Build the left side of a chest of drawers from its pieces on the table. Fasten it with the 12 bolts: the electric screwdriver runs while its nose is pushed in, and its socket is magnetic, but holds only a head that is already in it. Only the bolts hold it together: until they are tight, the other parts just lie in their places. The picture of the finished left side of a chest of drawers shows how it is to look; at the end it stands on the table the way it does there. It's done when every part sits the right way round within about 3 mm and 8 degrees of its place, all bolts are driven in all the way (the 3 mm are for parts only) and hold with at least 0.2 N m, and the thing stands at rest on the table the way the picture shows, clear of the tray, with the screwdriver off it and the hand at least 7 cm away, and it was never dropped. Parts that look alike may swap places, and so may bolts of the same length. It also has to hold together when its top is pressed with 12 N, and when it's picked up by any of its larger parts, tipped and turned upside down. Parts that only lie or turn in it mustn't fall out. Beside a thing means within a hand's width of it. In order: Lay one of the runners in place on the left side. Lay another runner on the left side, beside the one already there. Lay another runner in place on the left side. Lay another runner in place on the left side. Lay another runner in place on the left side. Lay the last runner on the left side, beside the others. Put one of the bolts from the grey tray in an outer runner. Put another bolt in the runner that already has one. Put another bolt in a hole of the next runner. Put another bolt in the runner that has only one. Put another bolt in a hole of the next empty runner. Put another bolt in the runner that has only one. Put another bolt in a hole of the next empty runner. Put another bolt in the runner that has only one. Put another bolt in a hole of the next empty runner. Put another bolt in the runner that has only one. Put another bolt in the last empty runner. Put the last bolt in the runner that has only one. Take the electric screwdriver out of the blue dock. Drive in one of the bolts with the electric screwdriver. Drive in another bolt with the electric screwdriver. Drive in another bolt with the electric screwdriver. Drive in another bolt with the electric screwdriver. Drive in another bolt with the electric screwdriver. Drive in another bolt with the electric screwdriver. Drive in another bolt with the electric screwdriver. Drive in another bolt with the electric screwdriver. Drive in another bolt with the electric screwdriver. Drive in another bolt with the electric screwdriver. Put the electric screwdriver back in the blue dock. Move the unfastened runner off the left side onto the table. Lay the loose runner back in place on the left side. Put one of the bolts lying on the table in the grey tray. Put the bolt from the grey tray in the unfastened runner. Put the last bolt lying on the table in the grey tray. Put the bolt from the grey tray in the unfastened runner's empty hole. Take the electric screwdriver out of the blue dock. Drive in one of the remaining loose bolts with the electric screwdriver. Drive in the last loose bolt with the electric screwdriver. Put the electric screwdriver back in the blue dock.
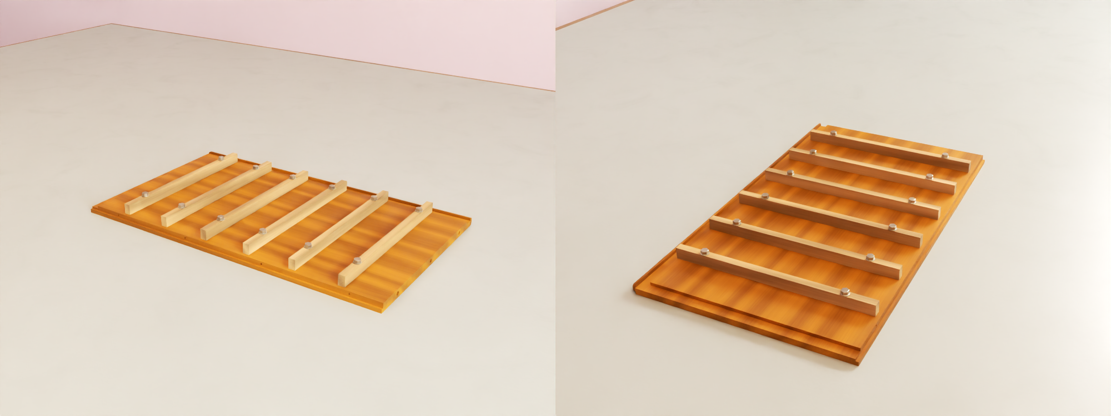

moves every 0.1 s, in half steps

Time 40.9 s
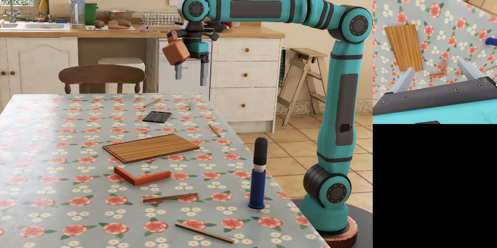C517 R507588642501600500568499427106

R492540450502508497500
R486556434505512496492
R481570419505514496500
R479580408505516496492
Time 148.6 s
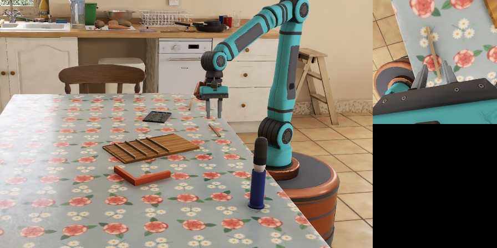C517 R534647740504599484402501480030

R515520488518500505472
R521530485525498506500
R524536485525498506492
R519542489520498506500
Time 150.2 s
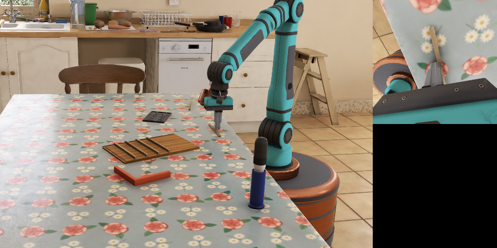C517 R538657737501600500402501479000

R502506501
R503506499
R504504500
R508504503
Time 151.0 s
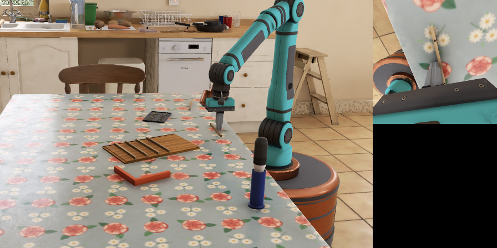C517 R539658738500600500402500479000

R508496503
R508480503
R506466502
R500464500
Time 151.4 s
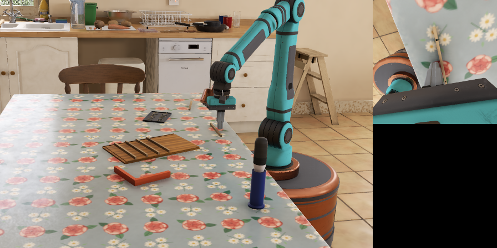C517 R540656738500600500402500479000

R489472498500500500522
R481488497
R477500495
R481504497
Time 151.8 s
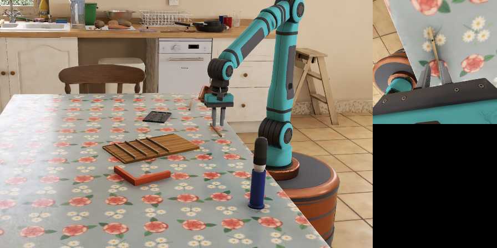C517 R538654737501600500402501479022

R489504498
hold
hold
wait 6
R500506500
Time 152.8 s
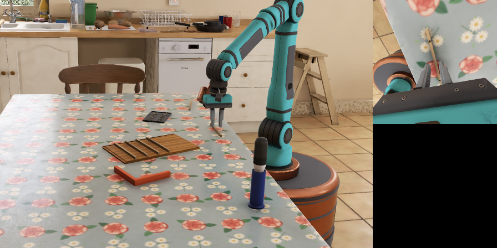C517 R536654737501600500402501479022

R500514500
R500520500
R499520502
hold
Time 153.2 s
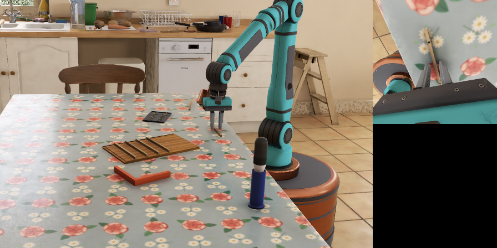C517 R536658737501600500402501479022

hold
R502500501
R502498501500500500484
hold
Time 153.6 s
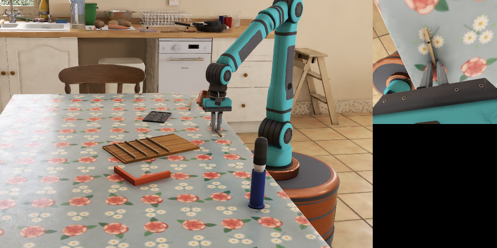C517 R536658737501600500402501479006

hold
hold
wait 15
R500492500
R500476500
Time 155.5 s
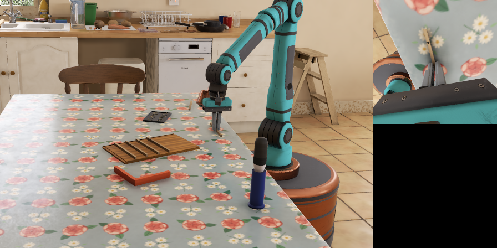C517 R536658737501600501402501479006

R495456497500498500500
R482436484500496500500
R465432466500490500500
R441446440500486500500
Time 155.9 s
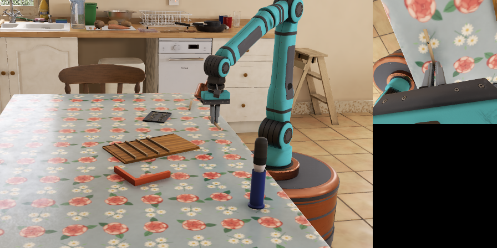C517 R533649734501600500403501476006

R423466420500480500500
R414482409500478500500
R411488402500478500500
R409490401499478502500
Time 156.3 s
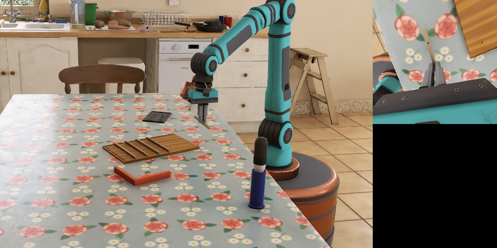C517 R519646720501600501406501465006

R409490398499478502500
R409492398499476502500
R410492397497476501500
R411492398498476499500
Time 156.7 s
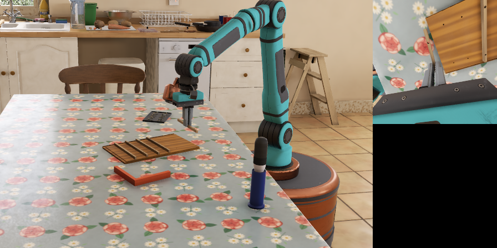C517 R505645704501600501412501453006

R417498404498478499500
R429514418500482500500
R445532438499486502500
R467544462
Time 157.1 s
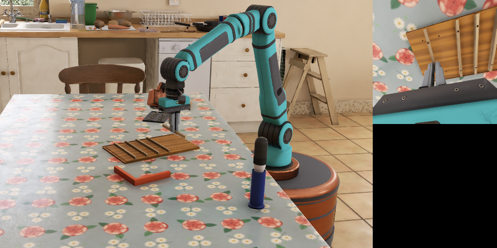C517 R493647691501600501417502445006

R484544480
R496530495
hold
hold
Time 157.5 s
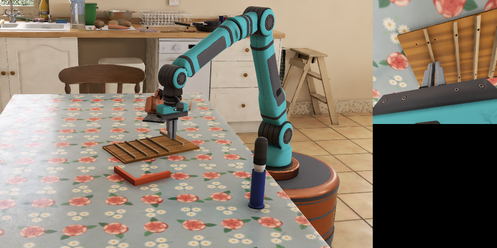C517 R492652689501600500417501444006

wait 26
R500498500
R492502495
R483510489
R482516488
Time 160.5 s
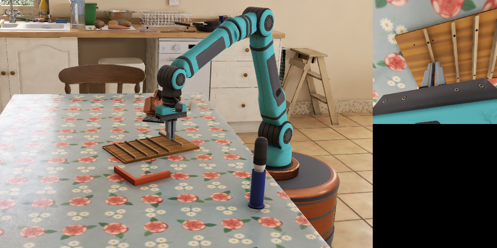C517 R490653688501600501417501444005

R488518492
R497512498
hold
hold
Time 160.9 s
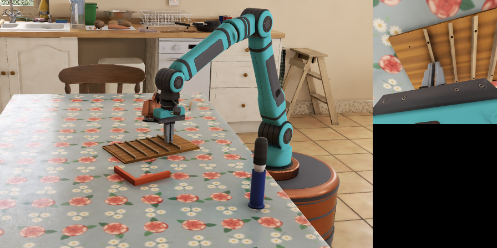C517 R489656688500600500417501444005

hold
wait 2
R501498503500500500514
R501498503500500500510
hold
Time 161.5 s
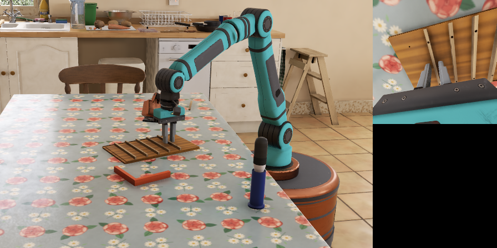C517 R489656688501600501417501444015

hold
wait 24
R500496500500500500491
hold
hold
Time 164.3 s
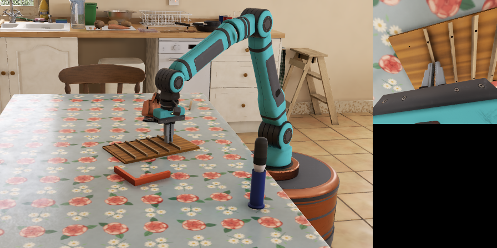C517 R489656688501600501417501444006

hold
R501498503500500500497
hold
hold
R502498501500500500507
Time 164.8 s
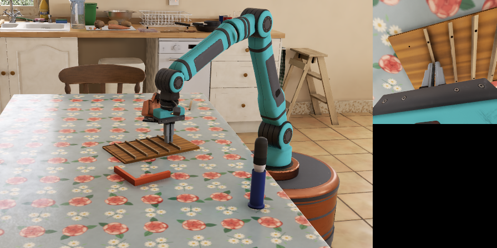C517 R489656688501600501417501444005

hold
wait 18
R499496502
hold
hold
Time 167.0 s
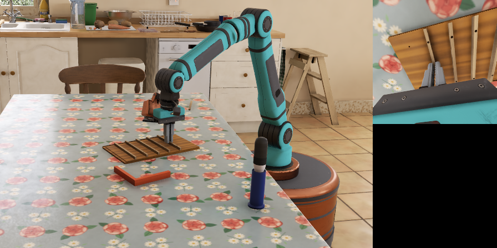C517 R489656688501600501417501444005

hold
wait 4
R501496503500500500514
R501496503500500500510
hold
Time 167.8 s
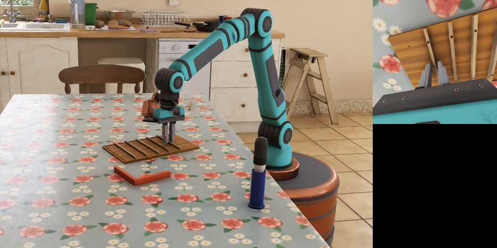C517 R489656688501600501417501444015

hold
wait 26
R501484503
R501464503500500500504
R501444520498502499500
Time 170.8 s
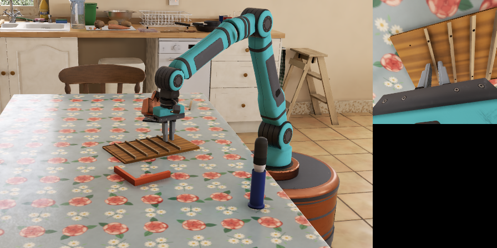C517 R489653688501600501417501444019

R506432547498506499500
R512442581497510498500
R520462613496514500500
R522484636497516498500
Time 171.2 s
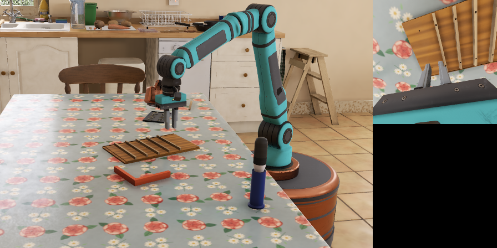C517 R491645700502600499414501449019

R520496646497518498504
R517500647497520498500
R517500647497520498503
R517502647497520498500
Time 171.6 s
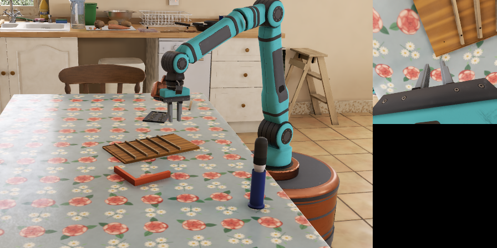C517 R494645723502600496409501458026

R520502651497518498500
R521502652497518498500
R524500651496518500505
R523498648496518500500
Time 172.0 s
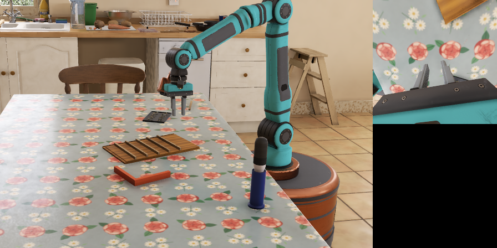C517 R498646746503600493406501467031

R522498647497518498500
R520498646497520498500
R521498649498520499504
R521498649497520501500
